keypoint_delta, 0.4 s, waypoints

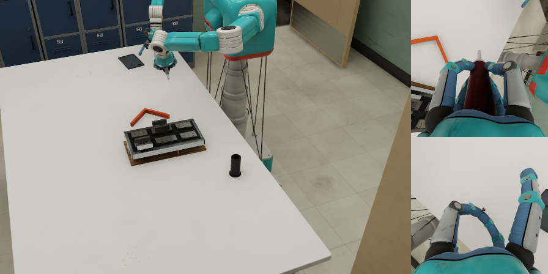R -249 1123 2155, -1 90 -44, -25 43 87, 0, tips 0 -4 111, 84 0 117, 0 5 111, -83 0 118. L -167 991 1786, 3 84 55, -21 -53 82, 26, tips 0 20 122, 20 0 122, 0 -19 122, -19 0 122. Base. Camera 1233, 0 61 79, 100 -1 0

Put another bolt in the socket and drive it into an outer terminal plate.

R512497482504482475495484470t500503498i500500500m500495497r501500500 L480514554513475519494470550t502471481i460504467m509537472r532504478 B500500500
